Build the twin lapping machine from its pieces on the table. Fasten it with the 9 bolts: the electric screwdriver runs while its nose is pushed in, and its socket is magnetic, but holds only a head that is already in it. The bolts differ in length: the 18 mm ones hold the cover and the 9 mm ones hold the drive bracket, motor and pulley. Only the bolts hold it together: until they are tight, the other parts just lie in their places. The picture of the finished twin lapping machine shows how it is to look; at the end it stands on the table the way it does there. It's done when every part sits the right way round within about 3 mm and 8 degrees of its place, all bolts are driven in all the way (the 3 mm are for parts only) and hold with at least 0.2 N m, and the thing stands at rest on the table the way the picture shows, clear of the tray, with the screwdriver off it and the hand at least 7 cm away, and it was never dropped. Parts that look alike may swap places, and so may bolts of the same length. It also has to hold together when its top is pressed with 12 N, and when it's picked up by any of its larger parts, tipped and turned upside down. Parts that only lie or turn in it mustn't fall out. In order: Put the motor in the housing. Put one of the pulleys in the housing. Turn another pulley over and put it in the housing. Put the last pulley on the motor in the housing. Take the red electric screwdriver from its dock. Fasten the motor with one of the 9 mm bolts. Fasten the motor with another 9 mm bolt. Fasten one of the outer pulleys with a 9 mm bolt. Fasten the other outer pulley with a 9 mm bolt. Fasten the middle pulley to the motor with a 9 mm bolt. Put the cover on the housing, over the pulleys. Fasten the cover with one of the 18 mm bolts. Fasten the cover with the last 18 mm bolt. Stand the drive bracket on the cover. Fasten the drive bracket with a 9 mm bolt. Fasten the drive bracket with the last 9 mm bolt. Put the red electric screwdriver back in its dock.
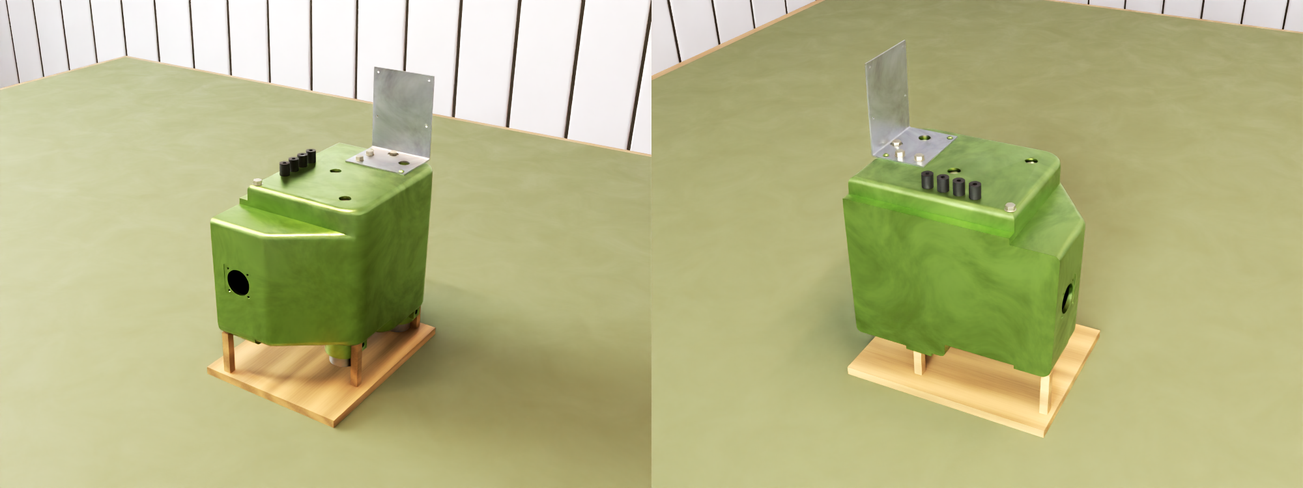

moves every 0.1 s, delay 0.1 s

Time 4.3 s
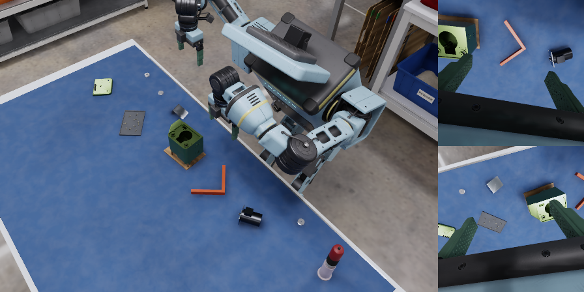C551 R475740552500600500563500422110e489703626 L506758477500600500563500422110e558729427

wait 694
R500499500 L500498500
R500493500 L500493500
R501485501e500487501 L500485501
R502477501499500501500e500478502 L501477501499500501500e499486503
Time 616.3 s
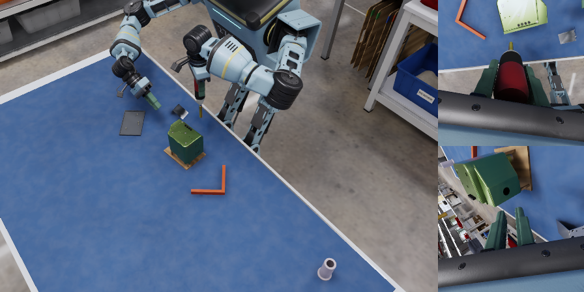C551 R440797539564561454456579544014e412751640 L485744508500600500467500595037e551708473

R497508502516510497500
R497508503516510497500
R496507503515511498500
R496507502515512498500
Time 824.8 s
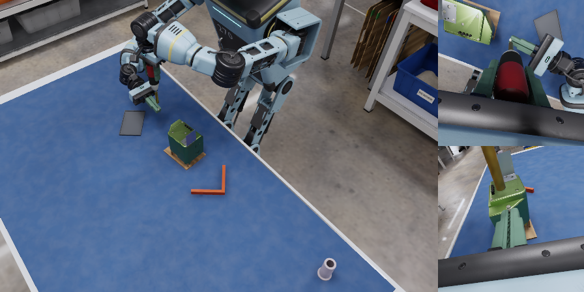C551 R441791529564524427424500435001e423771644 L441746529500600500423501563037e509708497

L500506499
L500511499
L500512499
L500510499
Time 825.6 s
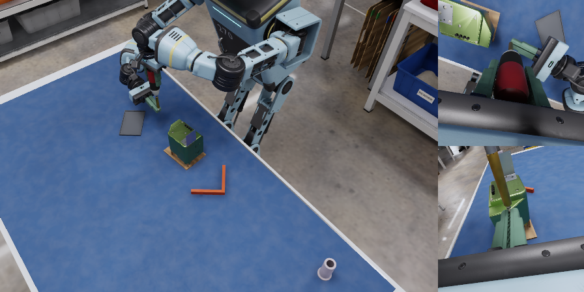C551 R441791529564524427424500435001e423771645 L441752529500600499423501563037e509711495

L500500500
hold
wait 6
L500499500500502500500
L500499500500510500500
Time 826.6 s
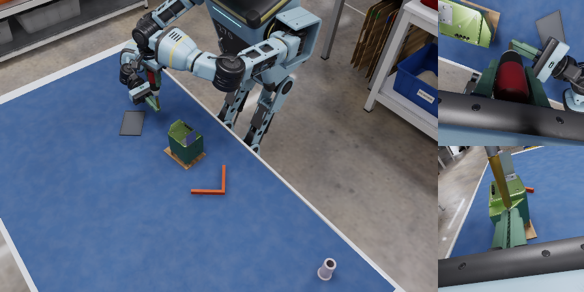C551 R441791529564524427424500435001e423771645 L441753529500600500423501563037e509711495

L500500501500516500500
L500500501500518500500
L501500500500519500500
L501500500500519500500
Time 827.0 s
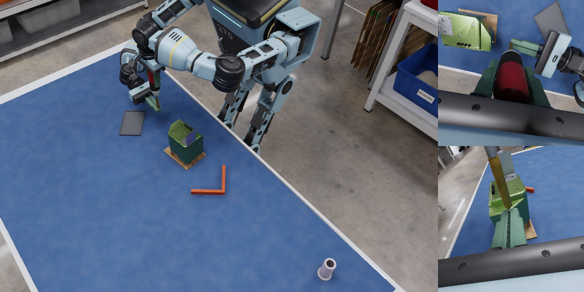C551 R441791529564524427424500435001e423771645 L441753529500600499436501577037e509712495

L500500501500518500500
L498499501500518500500
L498499500500519500500
L499499499500519500500
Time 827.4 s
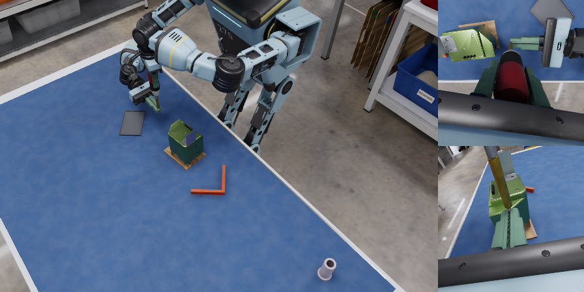C551 R441791529564524427424500435001e423771645 L441753529500600499460501592037e509712496

L501500499500518501500
L502500499500518501500
L502499500500518500500
L500499501499519500500
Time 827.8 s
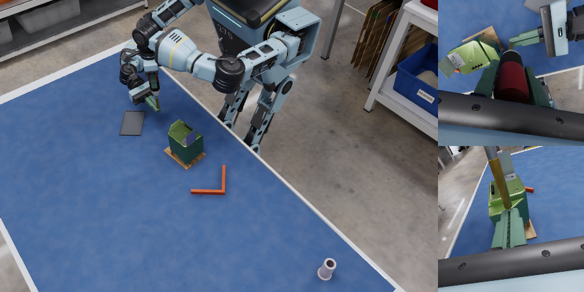C551 R441791529563524426424500435001e422771645 L441754529500600500487500599037e509713495

L499499502499519500500
L499499501500518500500
L500499499
L500500499500488500500
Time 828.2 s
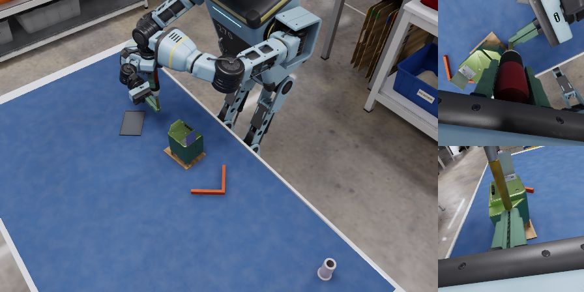C551 R441791529564524427424500435001e423771645 L441754529500600499515501599037e509713496

L500500499500468500500
L500500500499461500500
L500500500499461501500
L501500500499461501500
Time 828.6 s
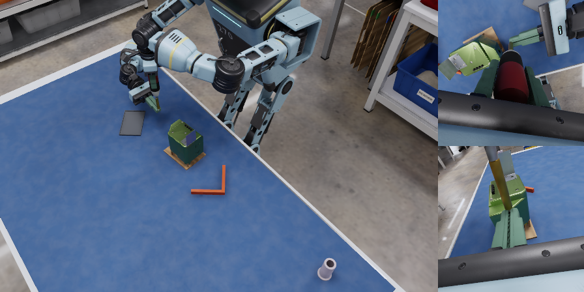C551 R441791529564524427424500435001e423771645 L441754529501600500480500598037e509713495

L500499499500460500500
L500499499500461500500
R500499500 L500499500499472500500
hold
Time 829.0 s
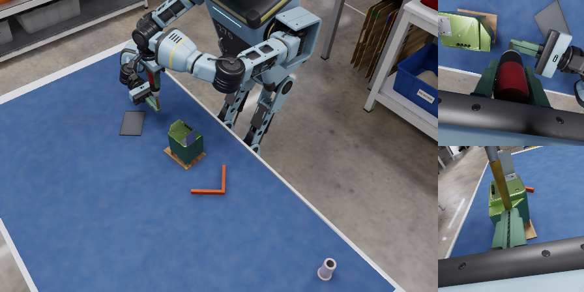C551 R441791529564524427424500435001e422771645 L441754529500600500429500571037e509712495

L500500500499497500500
L500500500
hold
hold
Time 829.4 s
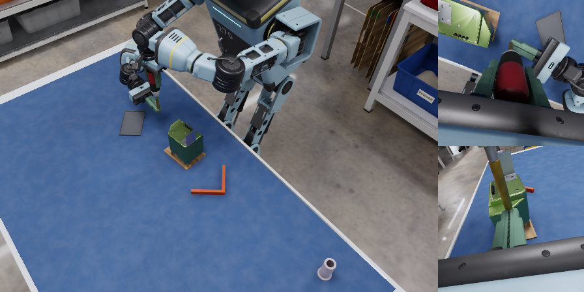C551 R441791529564524427424500435001e423771645 L441754529500600500422501562037e509712495

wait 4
R500500500499499500514
R500500500499499500513
R501500500500500500500
hold
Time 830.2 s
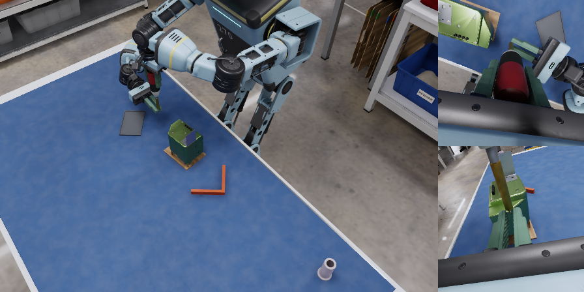C551 R441791529564523427425500434014e423771644 L441754529500600499422501563037e509712495

hold
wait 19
R499500501
R497499503 L500497500
R495498506 L500496500
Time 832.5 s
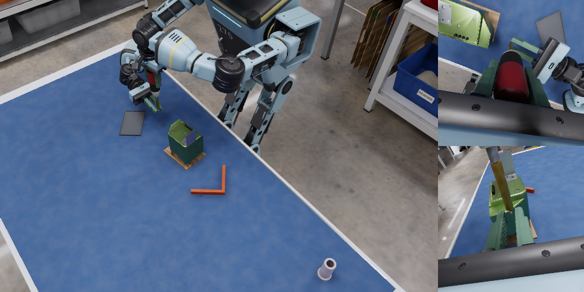C551 R441791529564524427425500434014e423771644 L441754529500600499422501563037e509712495

R491497512 L501494500500501500500
R487496517 L502494498
R486495517 L508494493500504500500
R489496514 L515497487500507500500
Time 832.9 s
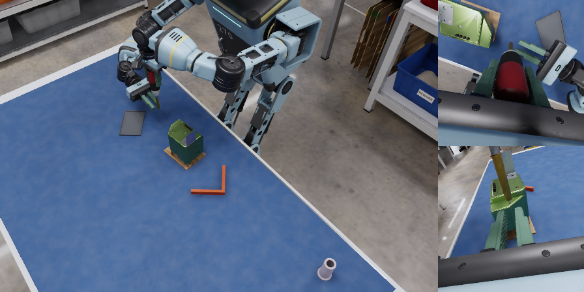C551 R438790534564524427425500434014e422770648 L442753528500600499423501563037e510711495

R494497508 L524500478500511500500
R497498504 L530503472500514500500
L534504469500515500500
L535505469500516500500
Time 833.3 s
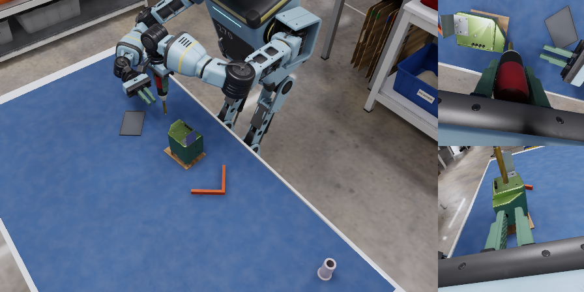C551 R434788538564524427425500434014e421769652 L451753520500600499433501574037e519713487

R500500500 L535505470500516500500
L535504470500516499500
L532503471500515499500
L528502474500513500500
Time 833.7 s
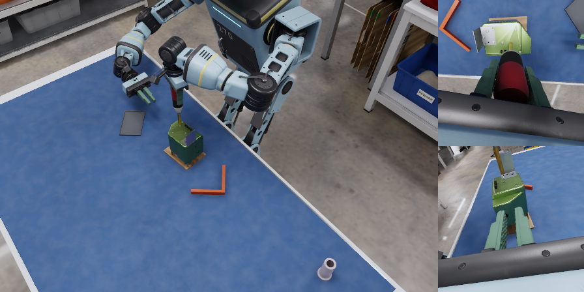C551 R434788538564524427425500434014e421769652 L466755507500600499453501588037e536716477

L521502480500510500500
L513501487500506500500
L506500494500503500500
hold
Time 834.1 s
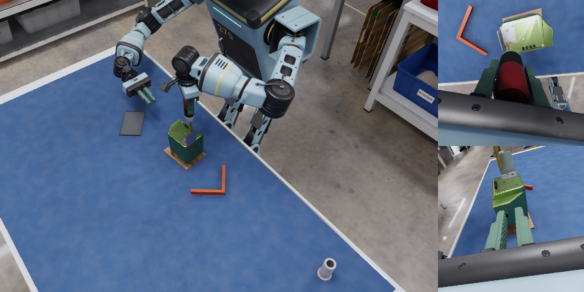C551 R434788538564524427425500434014e421769652 L476757498499600499467501594037e547718473

hold
hold
hold
hold
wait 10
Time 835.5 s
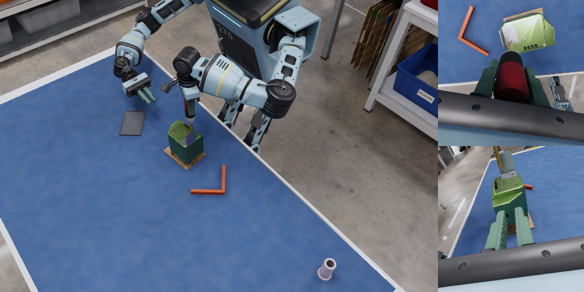C551 R434788538564524427425500434014e421769652 L476757498499600499468501595037e548718473

hold
hold
hold
hold
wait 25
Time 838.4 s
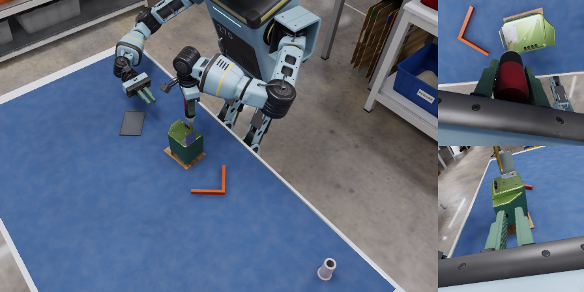C551 R434788538564524427425500434014e421769652 L476757498499600499468501595037e548718473

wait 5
L500500500
L500502500
L500503501
L500504501
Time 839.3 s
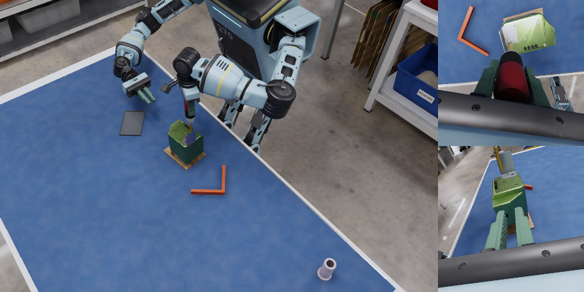C551 R434788538564524427425500434014e421769652 L476758498499600499468501595037e548718473

L500505500
L500505500
L500504500
L500504500
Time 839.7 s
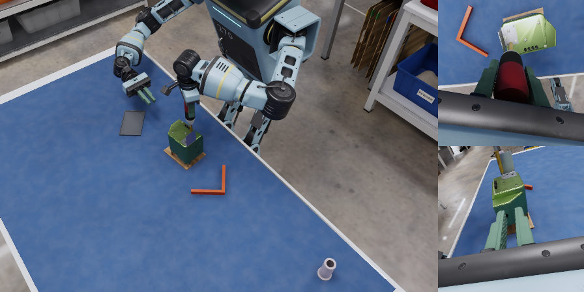C551 R434788538564524427425500434014e421769652 L476760498499600499468501595037e548719473

L500504500
L501504500
L501504501
L500503501
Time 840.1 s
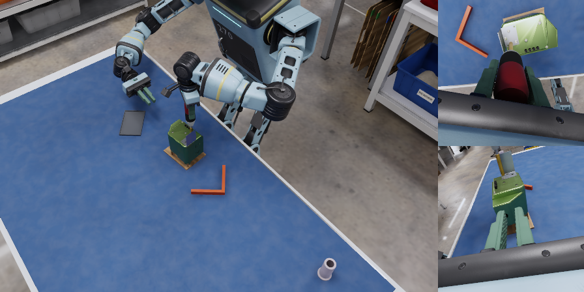C551 R434788538564524427425500434014e421769652 L476762498499600499468501595037e548720472

L500499500
hold
hold
hold
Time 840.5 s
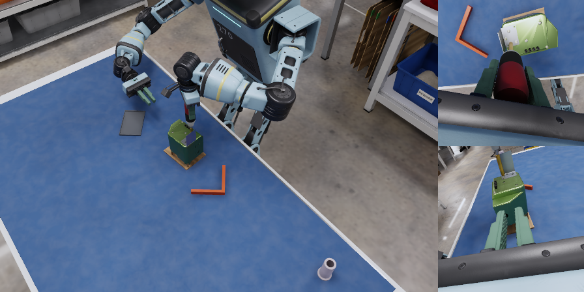C551 R434788538564524427425500434014e421769652 L476762498499600499468501595037e548720472

hold
hold
hold
hold
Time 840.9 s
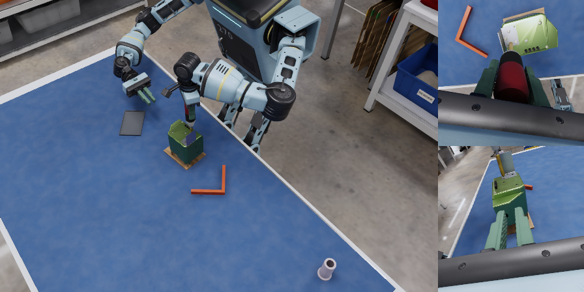C551 R434788538564524427425500434014e421769652 L476762498499600499468501595037e548720472

L500501500
L500504500
L500506500
hold
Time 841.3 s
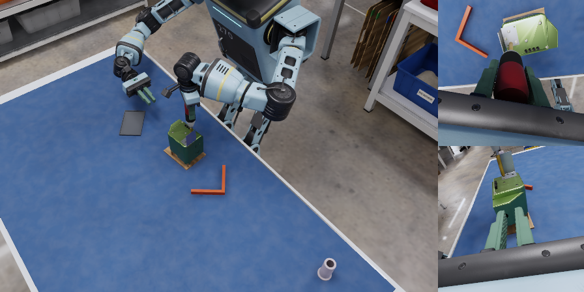C551 R434788538564524427425500434014e421769652 L476763498499600499468501595037e548721472

L500505500
L500506500
hold
L500505500
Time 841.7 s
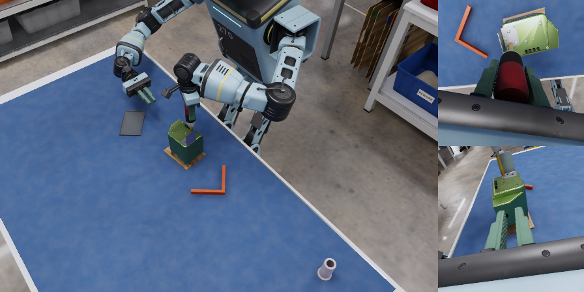C551 R434788538564524427425500434014e421769652 L476763498499600499468501595037e548721472

L500506500
hold
L500506500
L500507500
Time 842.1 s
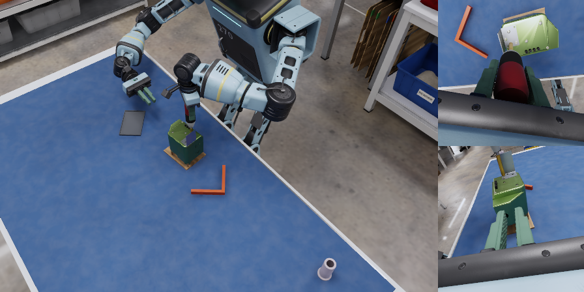C551 R434788538564524427425500434014e421769652 L476763498499600499467501595037e548721472

hold
hold
hold
hold
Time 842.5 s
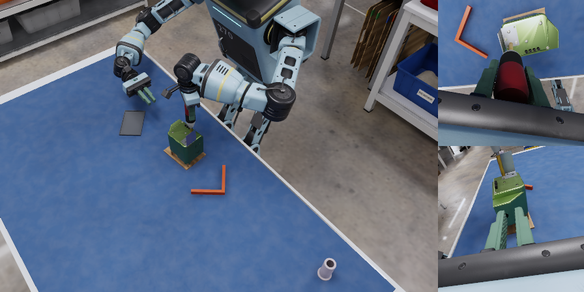C551 R434788538564524427425500434014e421769652 L476764498499600499467501595037e548721472

hold
hold
hold
L500507500
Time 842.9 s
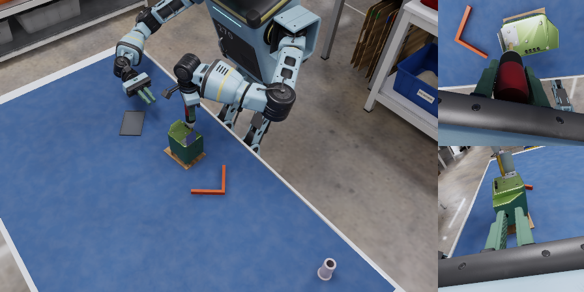C551 R434788538564524427425500434014e421769652 L476764498499600499467501595037e548721472

hold
hold
hold
hold
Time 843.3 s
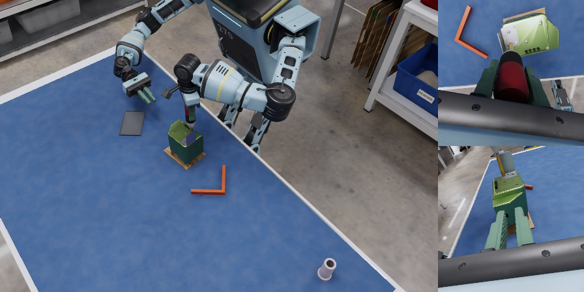C551 R434788538564524427425500434014e421769652 L476764498499600499467501595037e548721472

hold
hold
L500507500
hold
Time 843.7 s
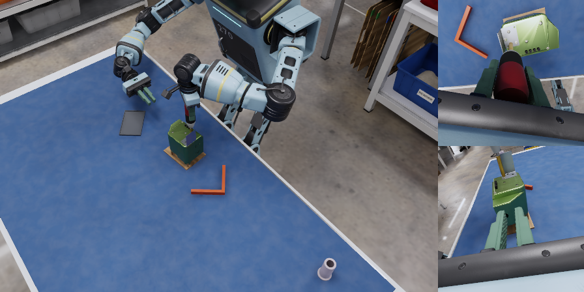C551 R434788538564524427425500434014e421769652 L476764498499600499467501595037e548721472

hold
hold
hold
hold
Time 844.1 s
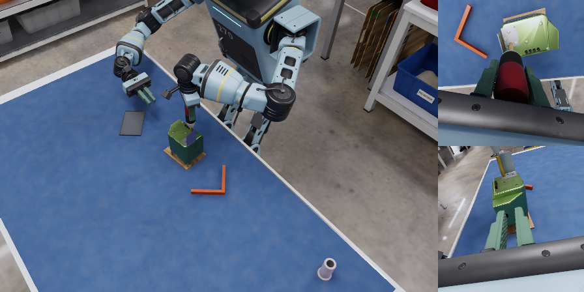C551 R434788538564524427425500434014e421769652 L476764498499600499466501594037e548721472

hold
hold
hold
hold
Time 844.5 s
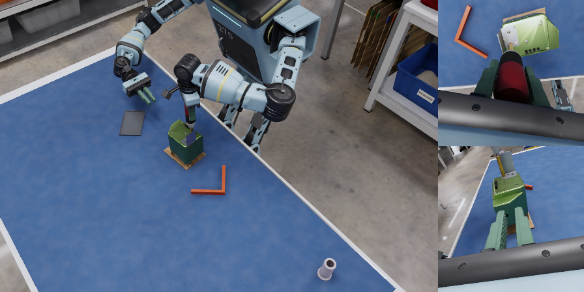C551 R434788538564524427425500434014e421769652 L476764498499600499467501595037e548721472

Le494541504
hold
L500505499
L500502500e502497499
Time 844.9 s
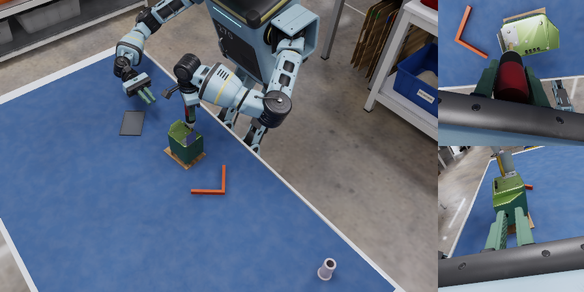C551 R434788538564524427425500434014e421769652 L476764498499600499468501595037e546730473

L500498500
L500494500e502489499
L501489500e502484499
L501482500e502479499
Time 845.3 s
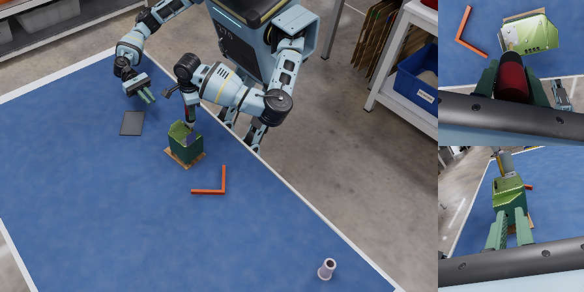C551 R434788538564524427425500434014e421769652 L476763498499600499468501595037e547728473

L501485500
L500493500
hold
hold
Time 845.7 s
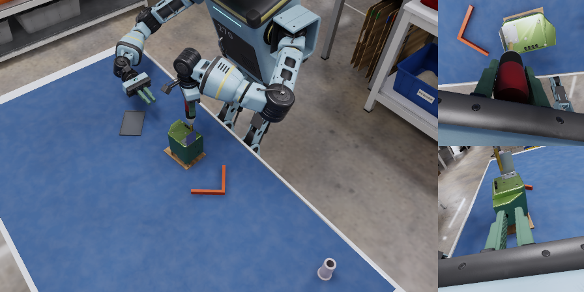C551 R434788538564524427425500434014e421769652 L476758498499600499468501595037e547723473

hold
hold
hold
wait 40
R500500500500500500504
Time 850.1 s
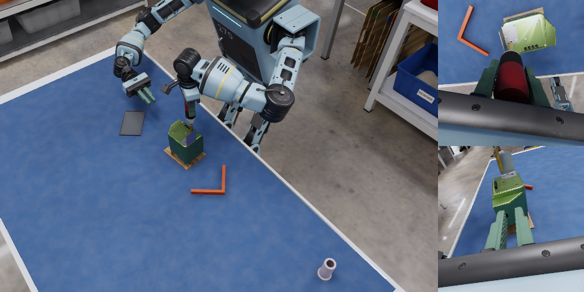C551 R434788538564524427425500434014e421769652 L476758498499600499468501595037e547723473

R498499502 L500495500e500493500
R495497506500500500511 L500491501
R489495513 L501484502e501483500
R483494520500500500515 L503477504e502476500
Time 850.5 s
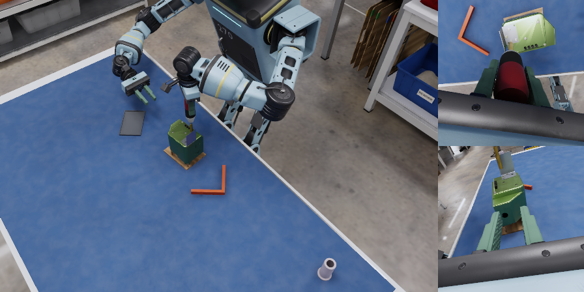C551 R432787540564524427425500434029e421768653 L476756498499600499468501595037e547721473

R477492527 L509475504e508475500
R473490532500500500512 L517480505e514478499
R471489534 L525487499
R473491534500499500505 L534496491e533497494
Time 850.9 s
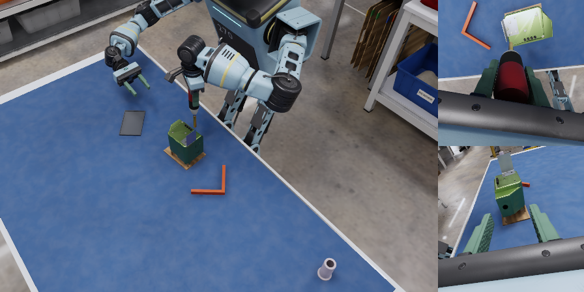C551 R422784552564524427424500435055e419765661 L481747499499600499468501595037e551711473

R474489531 L538497481
R477491527500500500500 L539499473
R482493521 L539499469
R487496515 L538499468
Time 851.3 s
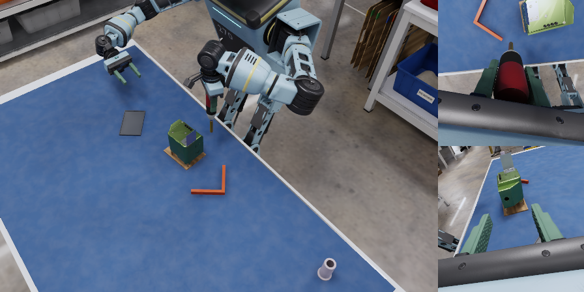C551 R411780564564524427425500434060e418761669 L497747490499600499468501595037e567711470

R493498508 L538498468500500499500
L539498468e542503506
L539498468
R500500500 L539498469
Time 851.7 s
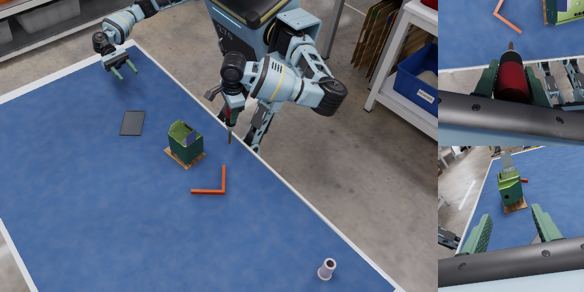C551 R408779567564524427425500434060e418760671 L514747477500600499468500595037e586714472

L538498469
L538499468
L537500466
L535500464
